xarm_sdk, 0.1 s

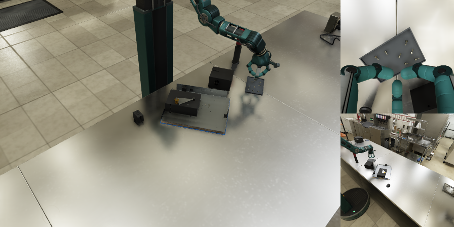R 586 131 68, -1 0 -100, -50 -86 0, 15, tips 0 -16 137, 14 8 136, -14 8 136. Base. Camera 1154 -1002 932, -54 48 -69, 67 74 0
arm.set_servo_cartesian([585.6, 131.4, 68.2, 179.9, 0.4, -30.2])
arm.set_gripper_position(89)
arm.move_thumb(0.0, -16.4, 136.6)
arm.move_index(13.8, 8.0, 136.5)
arm.move_middle(-13.6, 7.9, 136.1)
base.move(0.0, 0.0, 0.0)

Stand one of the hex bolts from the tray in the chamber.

arm.set_servo_cartesian([589.0, 130.7, 56.3, 179.9, 0.0, -39.2])
arm.set_gripper_position(91)
arm.move_thumb(0.0, -16.5, 136.7)
arm.move_index(13.7, 8.2, 136.2)
arm.move_middle(-13.7, 8.2, 136.3)
base.move(0.3, 0.0, 0.0)
